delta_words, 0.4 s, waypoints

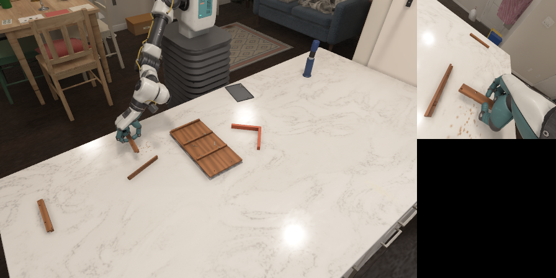R -320 775 853, 0 100 -6, -85 -4 -53, 6, tips 18 32 107, 18 60 108, 6 45 64, -10 43 57, -22 41 52. Base. Camera 832, -1 67 74, 100 1 0

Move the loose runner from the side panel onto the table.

R left 1 away 1 close 6t500503498i501496498m500499501r500500500l501500500 B460465504
